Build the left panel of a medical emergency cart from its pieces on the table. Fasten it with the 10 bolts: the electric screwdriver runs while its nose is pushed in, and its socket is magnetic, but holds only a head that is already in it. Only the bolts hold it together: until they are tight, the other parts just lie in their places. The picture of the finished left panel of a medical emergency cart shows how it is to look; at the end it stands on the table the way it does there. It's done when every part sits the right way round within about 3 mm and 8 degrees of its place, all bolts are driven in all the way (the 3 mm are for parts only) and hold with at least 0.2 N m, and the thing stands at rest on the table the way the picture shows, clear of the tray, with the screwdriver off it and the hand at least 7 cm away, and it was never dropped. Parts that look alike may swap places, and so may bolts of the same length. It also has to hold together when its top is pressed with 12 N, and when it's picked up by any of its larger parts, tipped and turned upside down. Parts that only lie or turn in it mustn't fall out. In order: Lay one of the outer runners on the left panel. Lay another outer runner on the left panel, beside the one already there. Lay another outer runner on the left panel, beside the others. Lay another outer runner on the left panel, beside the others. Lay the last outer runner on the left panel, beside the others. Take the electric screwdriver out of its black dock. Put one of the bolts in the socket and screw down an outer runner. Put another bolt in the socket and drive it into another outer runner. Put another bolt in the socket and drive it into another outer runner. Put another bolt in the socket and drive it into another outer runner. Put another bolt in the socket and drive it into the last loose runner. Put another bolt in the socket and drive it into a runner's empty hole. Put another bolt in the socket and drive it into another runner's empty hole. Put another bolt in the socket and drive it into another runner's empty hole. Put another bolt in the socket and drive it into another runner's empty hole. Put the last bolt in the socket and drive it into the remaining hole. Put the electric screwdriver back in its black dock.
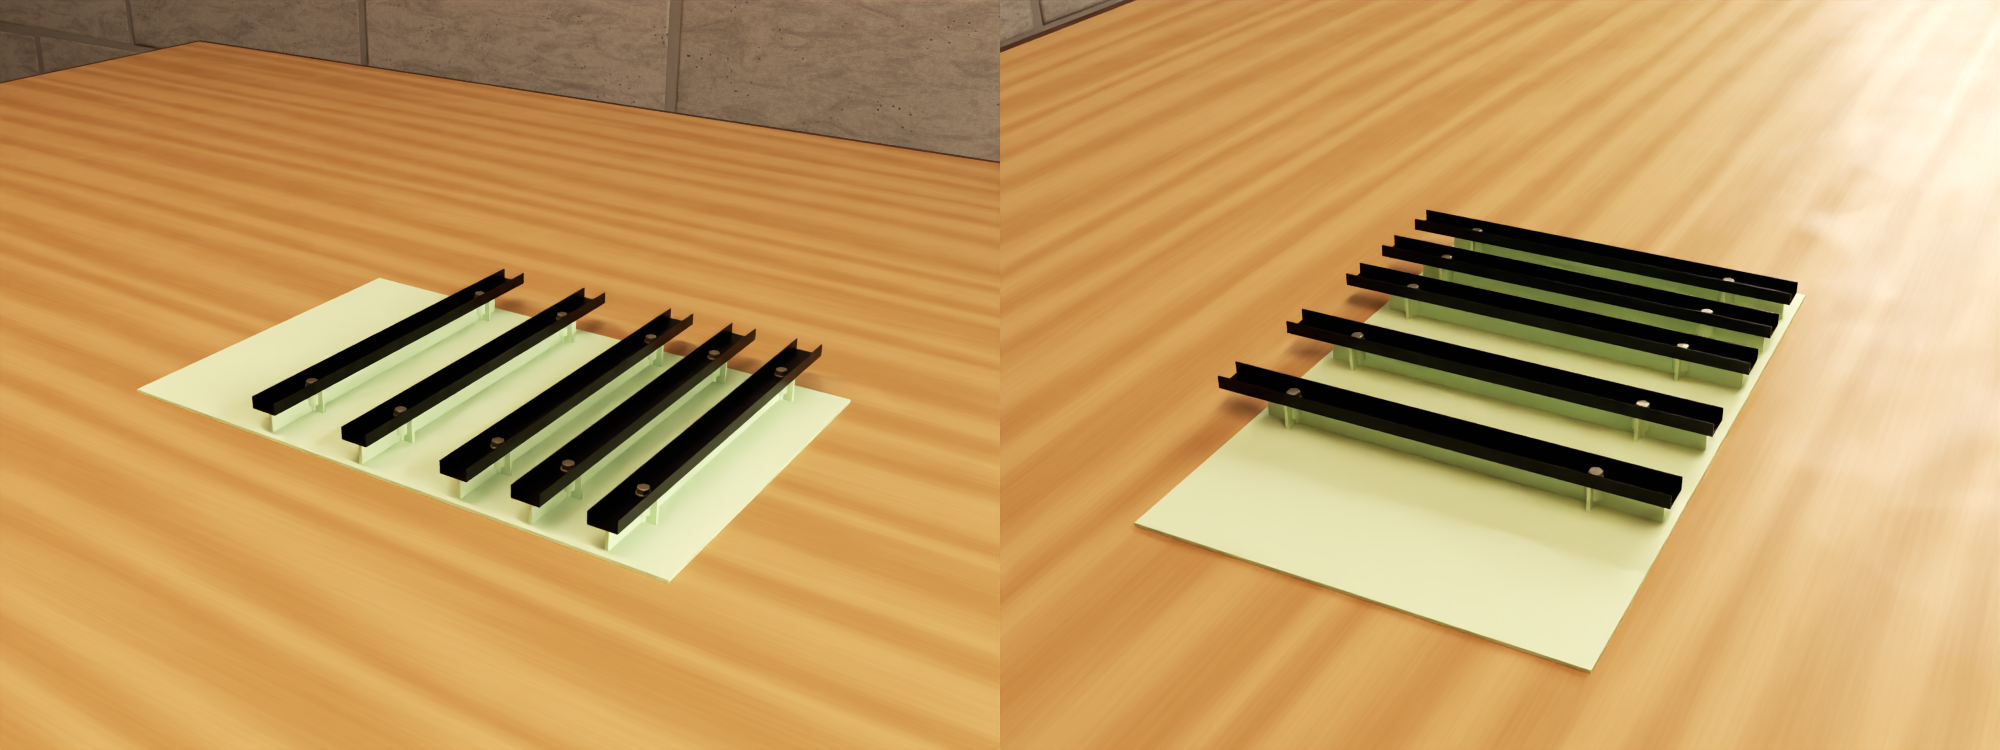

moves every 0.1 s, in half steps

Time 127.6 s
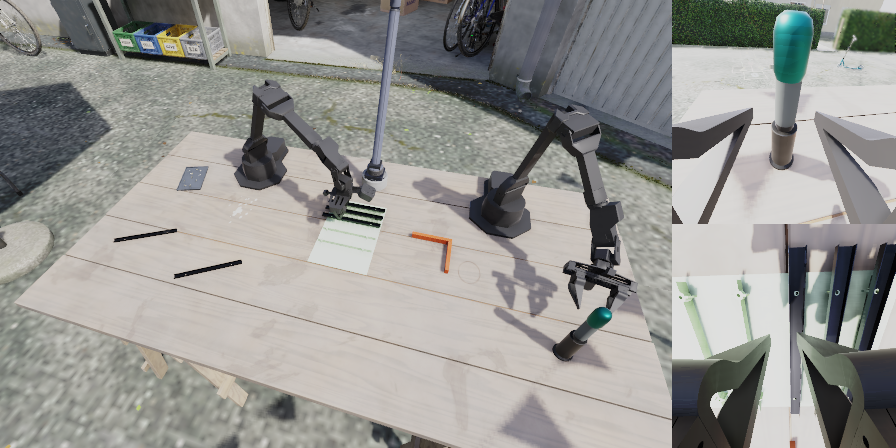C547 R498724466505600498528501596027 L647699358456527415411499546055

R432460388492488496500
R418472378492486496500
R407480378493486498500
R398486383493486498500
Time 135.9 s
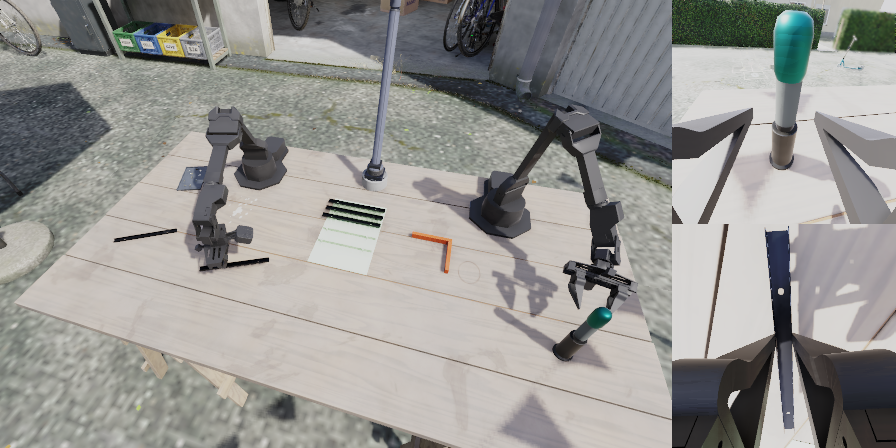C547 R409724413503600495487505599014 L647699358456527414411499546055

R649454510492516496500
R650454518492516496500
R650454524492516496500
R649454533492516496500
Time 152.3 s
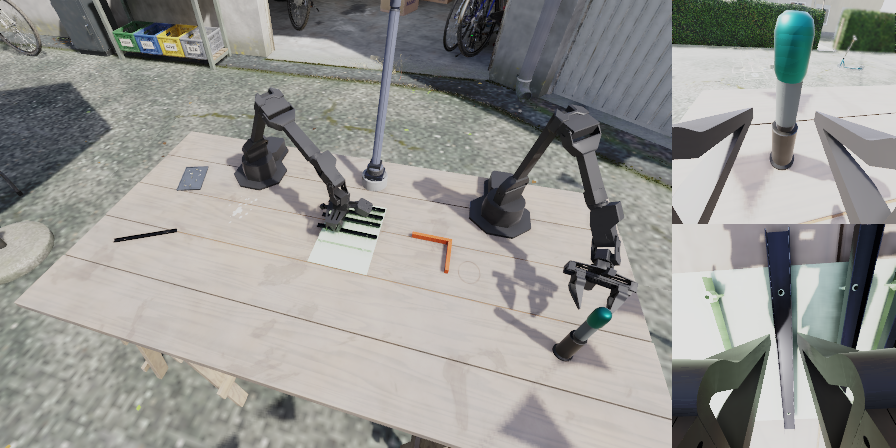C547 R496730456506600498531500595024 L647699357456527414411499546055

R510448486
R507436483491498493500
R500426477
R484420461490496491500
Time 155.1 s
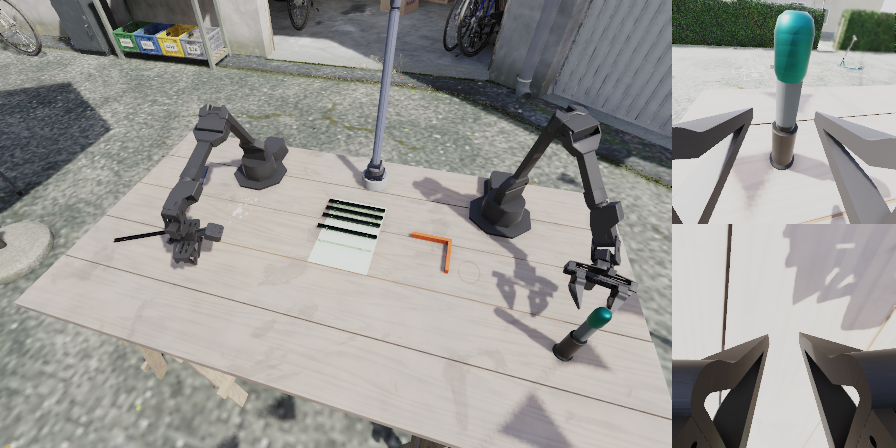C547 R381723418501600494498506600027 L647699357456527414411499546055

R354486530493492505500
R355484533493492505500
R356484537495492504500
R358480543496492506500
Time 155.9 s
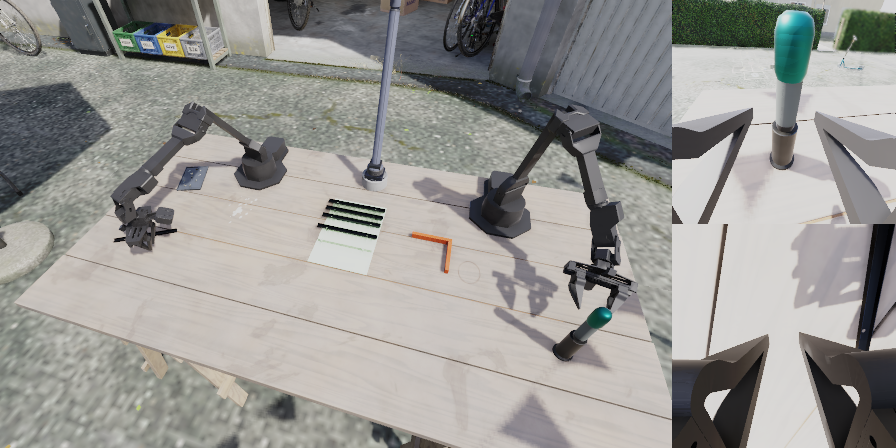C547 R338723434499600494487506599027 L647699357456527414411499546055

R374482576496492506500
R385480576496494506500
R395478570496494506500
R418478556
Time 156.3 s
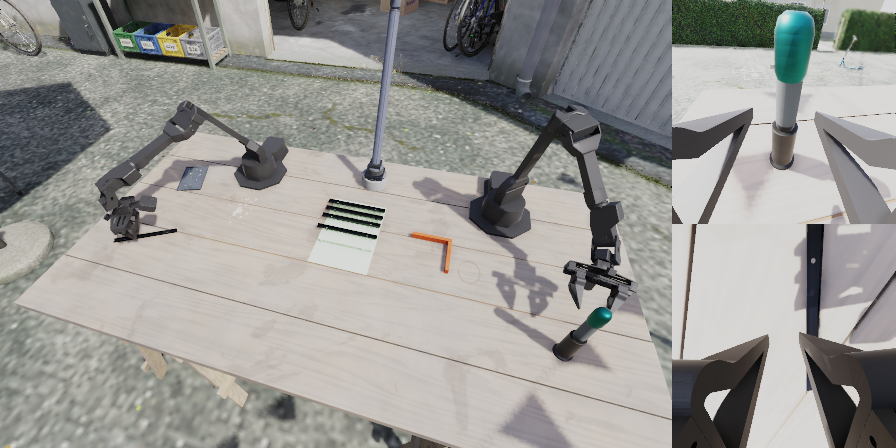C547 R320723448498600494482505598027 L647699357456527414411499546055

R441480537498496505500
R464480519
hold
hold
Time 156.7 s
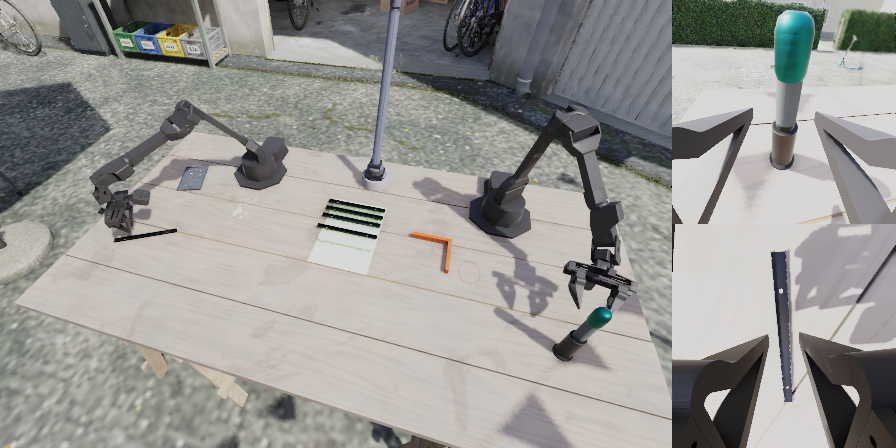C547 R313723453498600495481505598027 L647699357456527414411499546055

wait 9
R494484494
R498488494497500503500
R498496494
R500506494
R502520495
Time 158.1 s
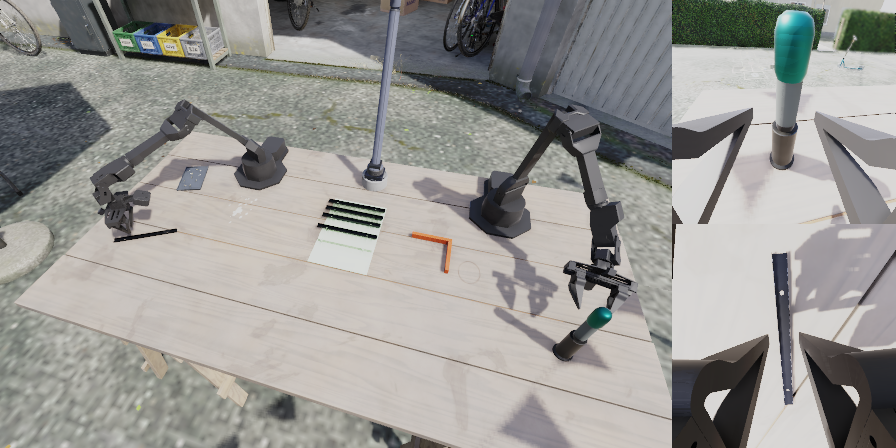C547 R313724453497600494481505598027 L647699357456527414411499546055

R502534495
R502534495
R502530495
R502520495
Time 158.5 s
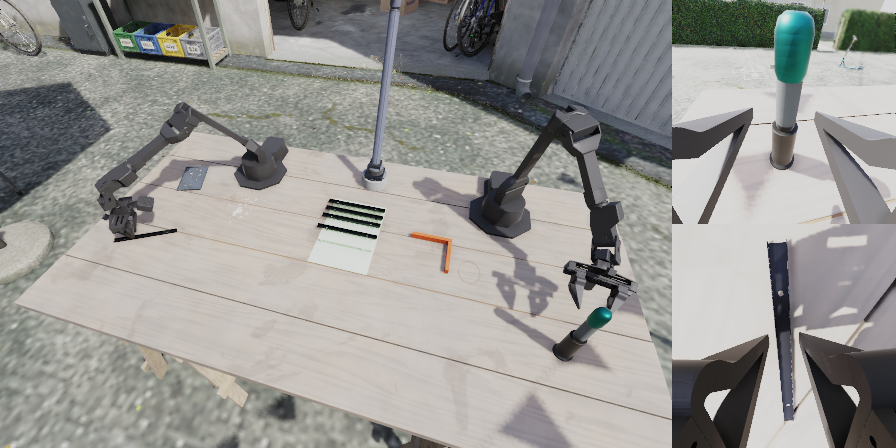C547 R313731453497600494481505598027 L647699357456527414411499546055

R502510493
R502502493
hold
hold
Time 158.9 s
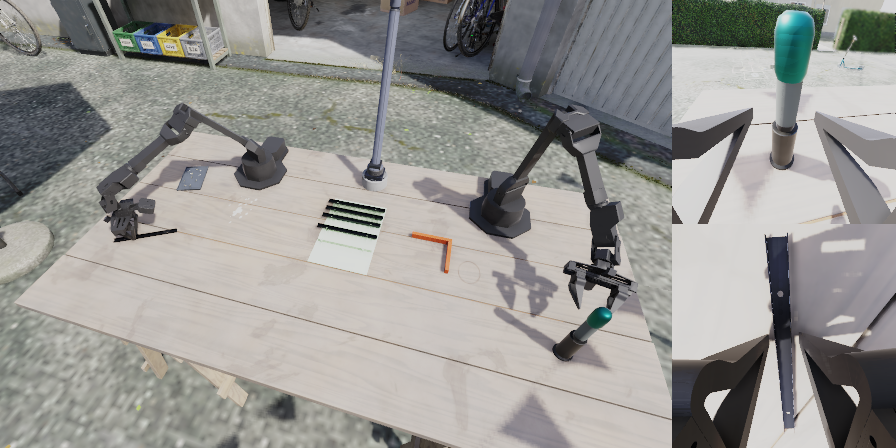C547 R313733453497600494481505598027 L647699357456527414411499546055

hold
R502490493499500503496
hold
R502490493499500503496
R501490496498500501496
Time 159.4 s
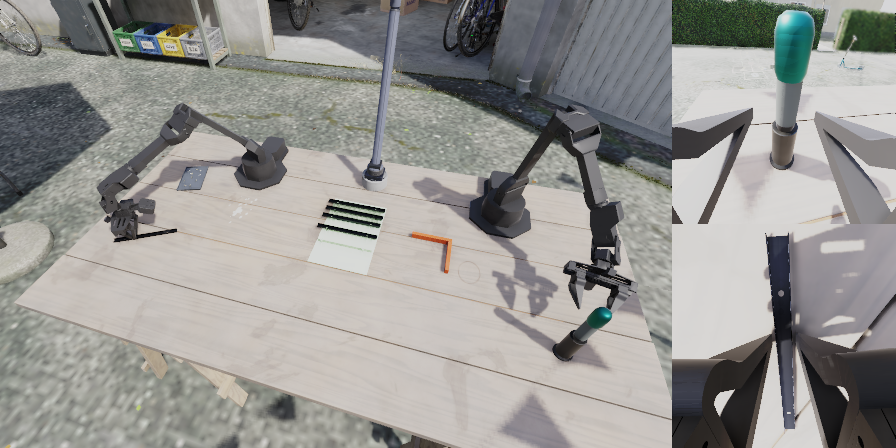C547 R313733453497600495481505598021 L647699357456527414411499546055

R501490496498500501496
R501490496498500501496
R501490496498500501496
R499490496499500503496
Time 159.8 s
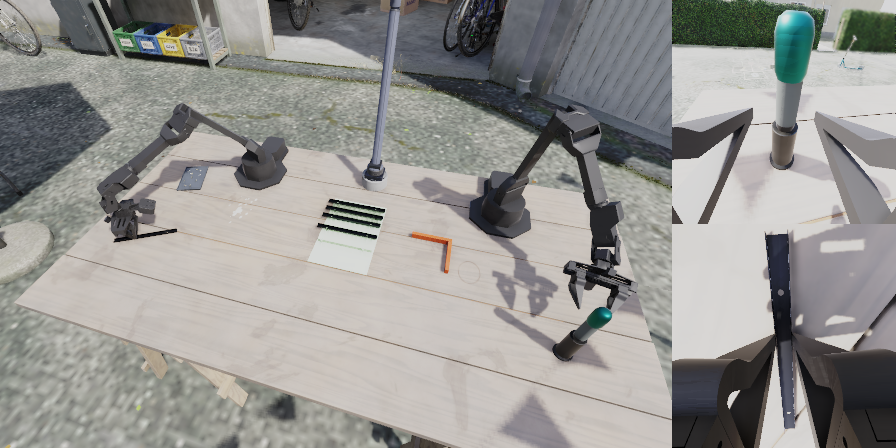C547 R314733453497600495481505598014 L647699357456527414411499546055

hold
R499490496499500503496
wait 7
R497482492497500503500
R492468490494500506500
R490456489
R490448489492500507500
R493438486
R495424480
R507412470
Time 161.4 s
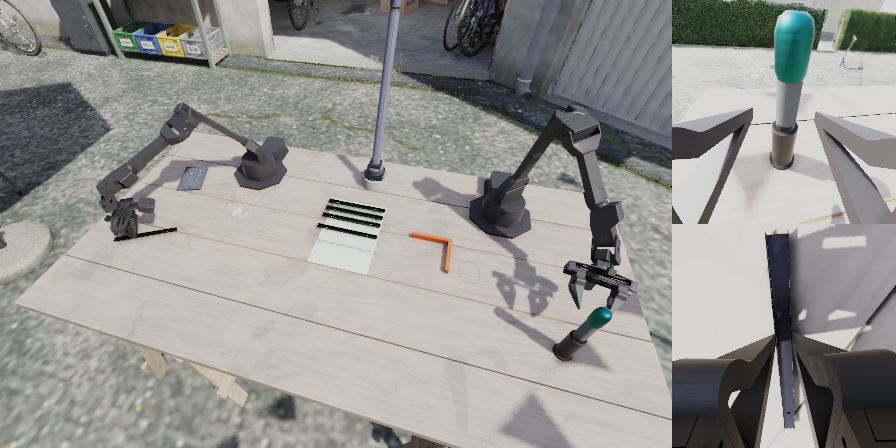C547 R314731453498600495481505598014 L647699357456527414411499546055

R523408452491502510500
R550414432492504507500
R580426413491506505500
R599438402492506503500
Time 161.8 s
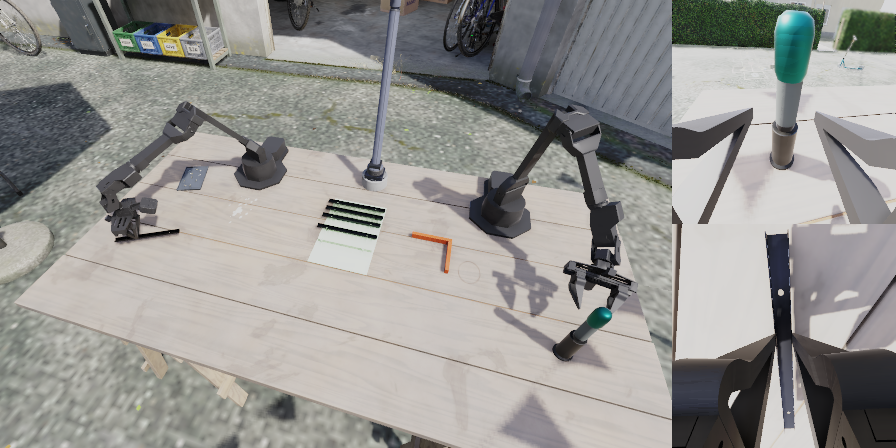C547 R323725445499600495485505599014 L647699357456527414411499546055

R607444399491508503500
R610450402491508503500
R612450408491508503500
R616450413491508503500
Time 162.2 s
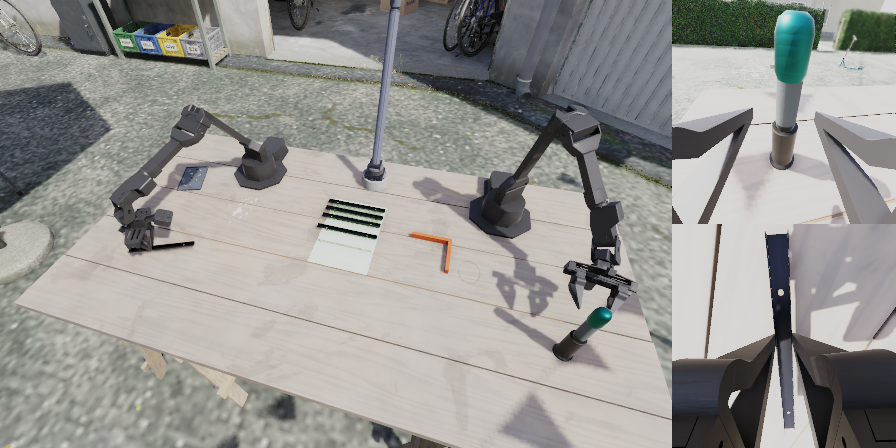C547 R341725432500600495490505599014 L647699357456527414411499546055

R622452419491508503500
R624450423491508503500
R628448430490508501500
R631448438490510501500
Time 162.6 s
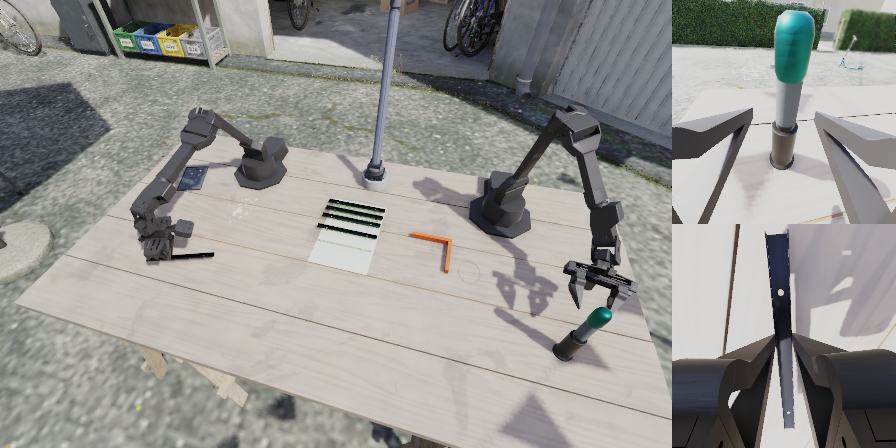C547 R362724421501600496496505600014 L647699357456527414411499546055

R635446443490510501500
R641448449489510500500
R647450455491508499500
R650452463491508499500
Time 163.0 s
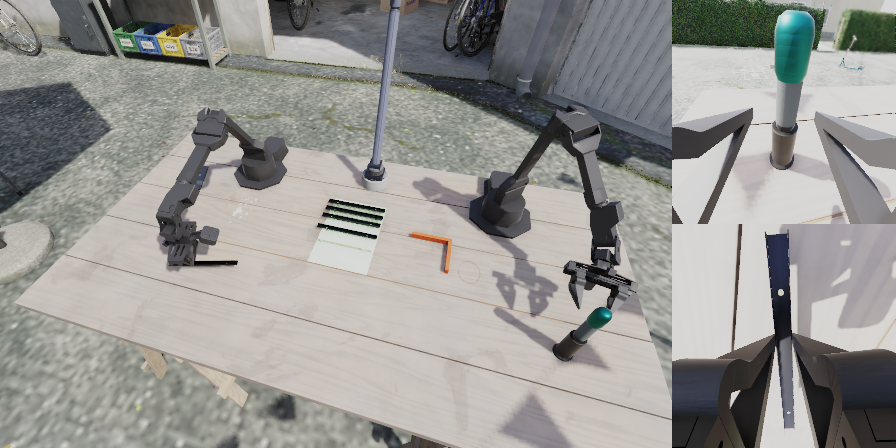C547 R384722414501600495502505600014 L647699357456527414411499546055

R651456471493508498500
R652456479491508499500
R652456487491508499500
R651456496490508497500
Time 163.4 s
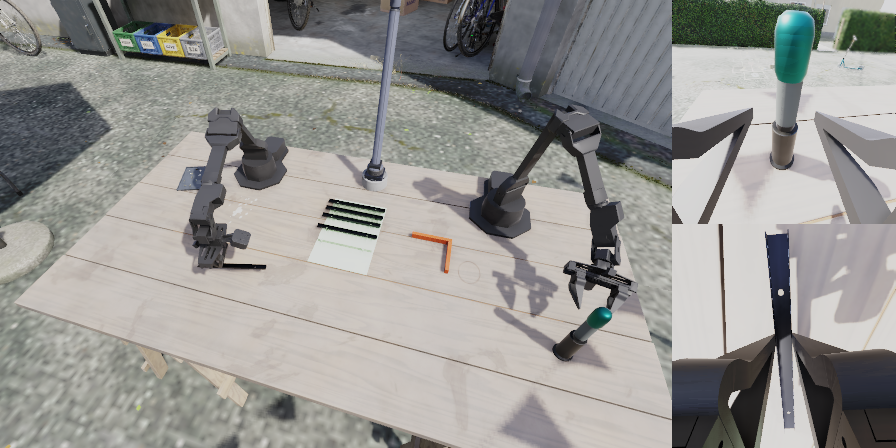C547 R408721412502600495508505600014 L647699357456527414411499546055

R651456503492510496500
R649456510492510496500
R650456518494510496500
R648456525494508496500
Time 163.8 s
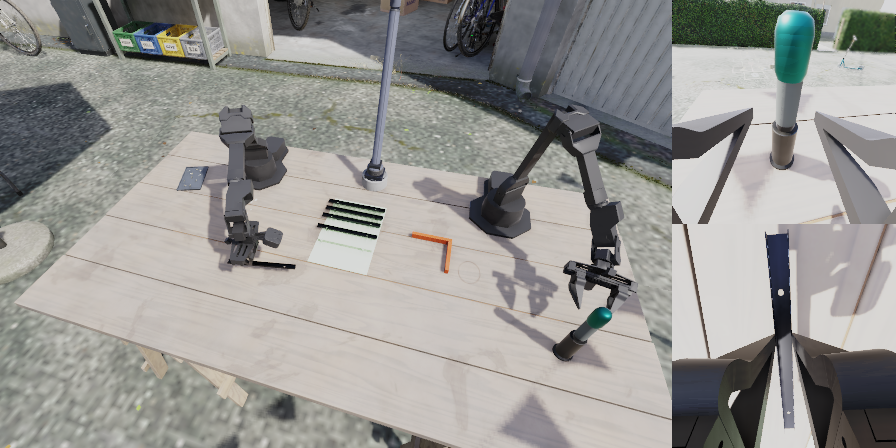C547 R431720414503600495514504599014 L647699357456527414411499546055

R647454532494508496500
R644454537494508496500
R642454544494510496500
R642456550494510496500
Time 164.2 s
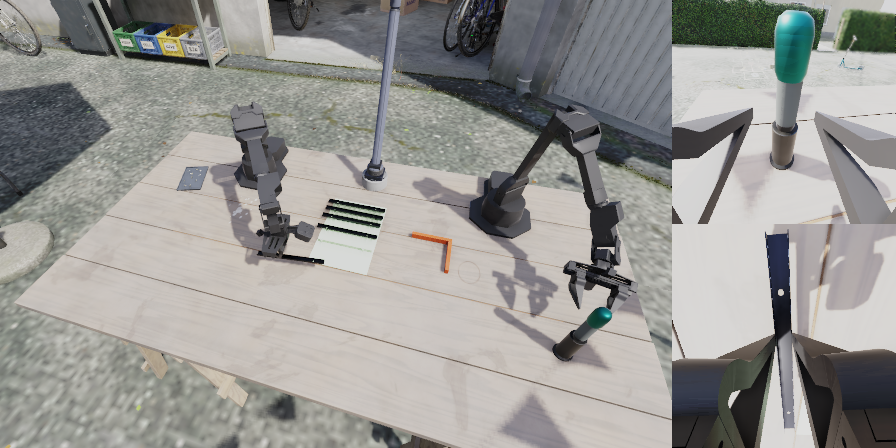C547 R454719420503600496520503598014 L647699357456527414411499546055

R640458557494508496500
R639458564494508494500
R634458570494508494500
R625466573495508493500
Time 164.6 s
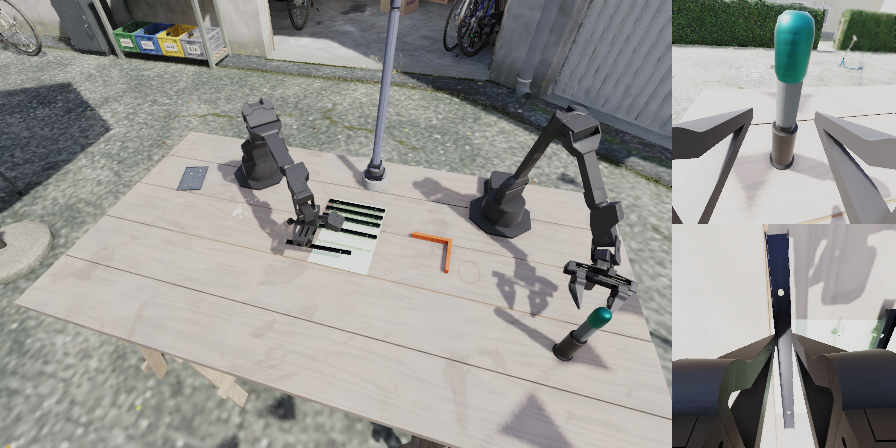C547 R475718430504600497526502597014 L647699357456527414411499546055

R612482573498508494500
R595494566499508496500
R574502555
R552506539497504497500
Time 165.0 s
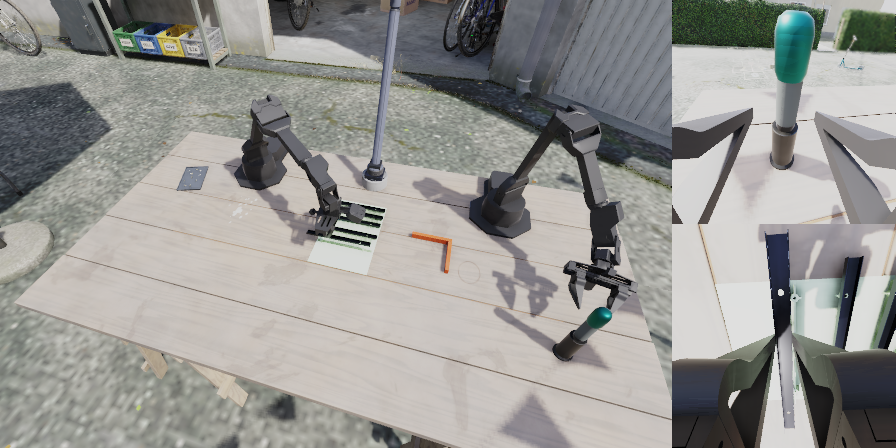C547 R490721441504600498529501596014 L647699357456527414411499546055

R529510522
R513506508
hold
R504496499497502499500
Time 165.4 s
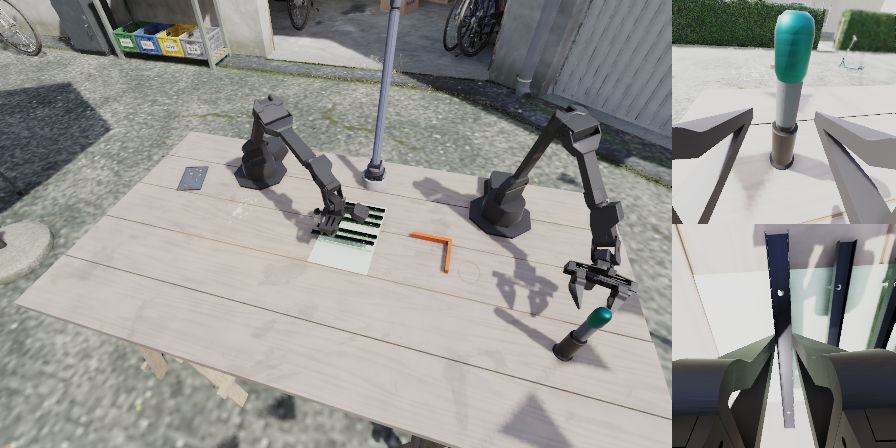C547 R492723443505600497530501595014 L647699357456527414411499546055

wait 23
R503490497
R501490496
R501494496
R499504496
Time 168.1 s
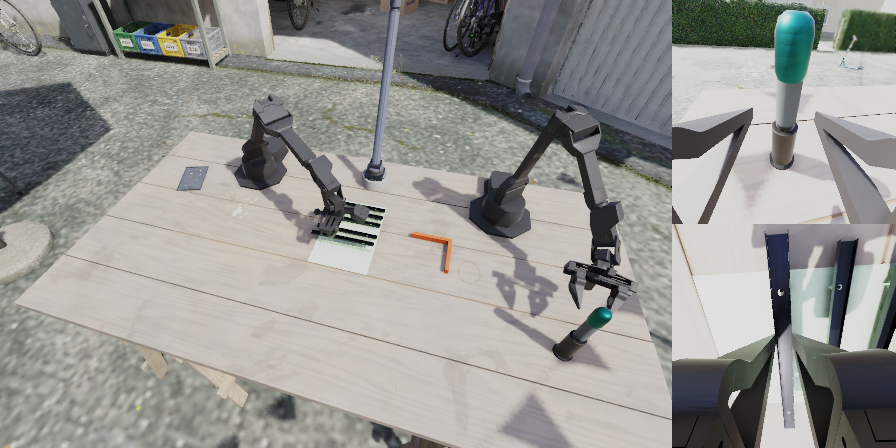C547 R492723443505600497530501595014 L647699357456527414411499546055

R499514496499502498500
R498522494
R498522494499504498500
R498516494
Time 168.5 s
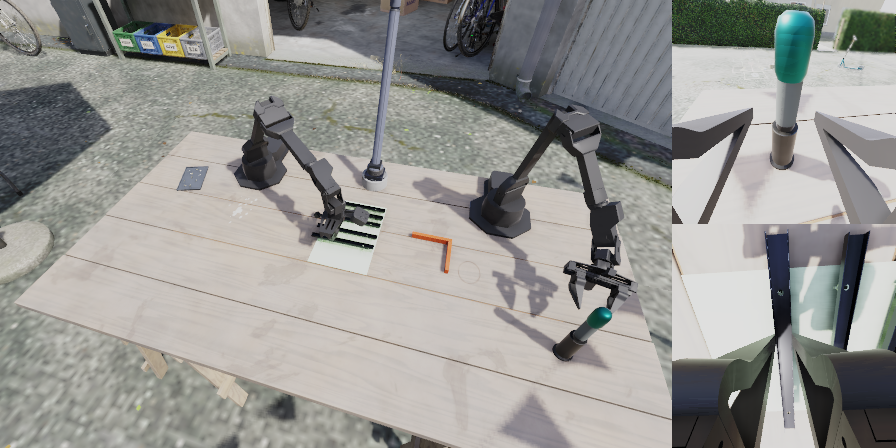C547 R492727443505600498531501595014 L647699357456527414411499546055

R498506494
hold
hold
hold
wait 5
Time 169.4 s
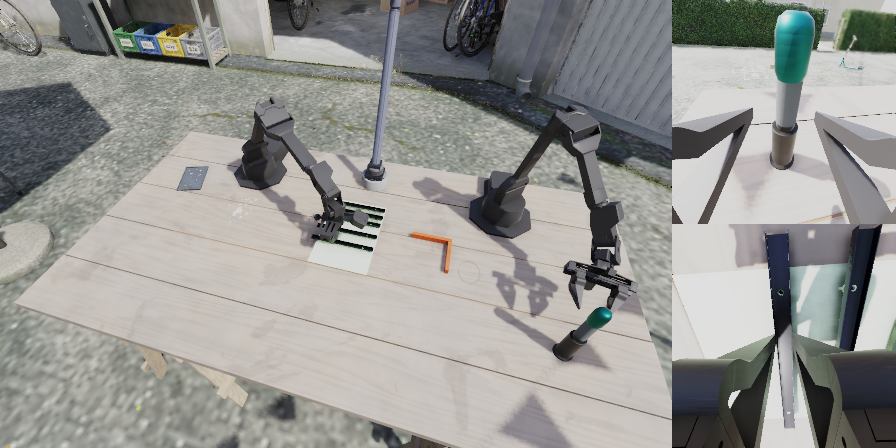C547 R492729443504600498531501595014 L647699357456527414411499546055

hold
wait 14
R500490494497502497515
R500490494497502497510
hold
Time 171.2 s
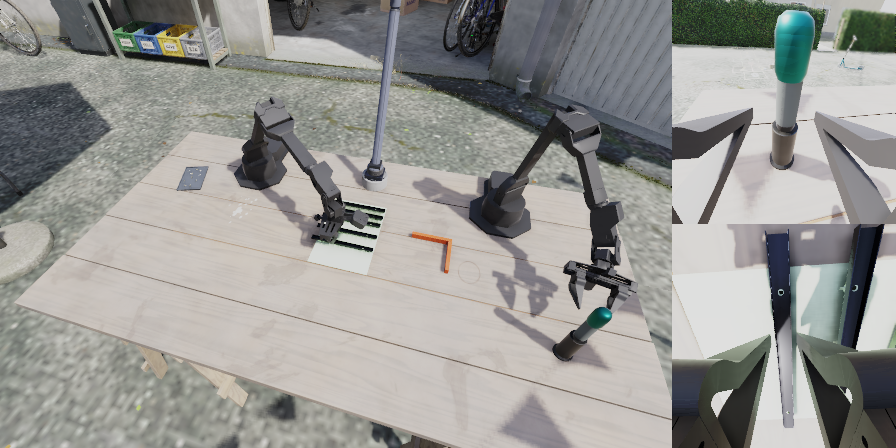C547 R492730443505600497531501595024 L647699357456527414411499546055

hold
R501488496499502498500
hold
hold
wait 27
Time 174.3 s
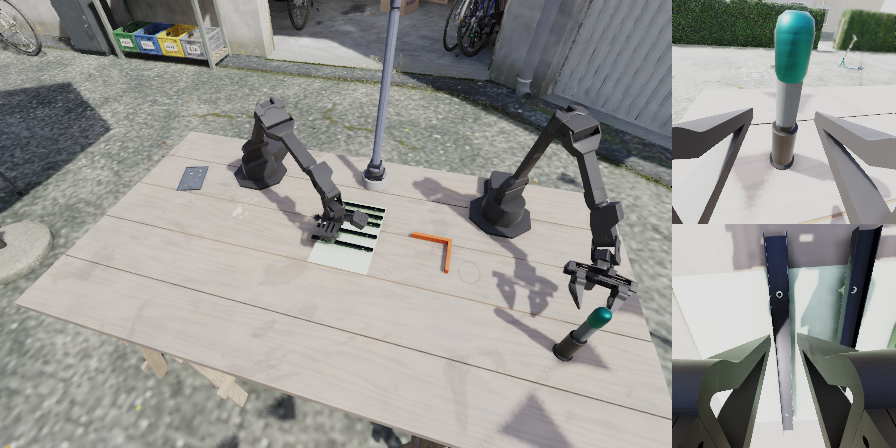C547 R491730443504600498531500595024 L647699357456527414411499546055

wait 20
R503480490
R504468488494500494500
R506458485491500493500
R507450485
R504440486
R499428485492502494500
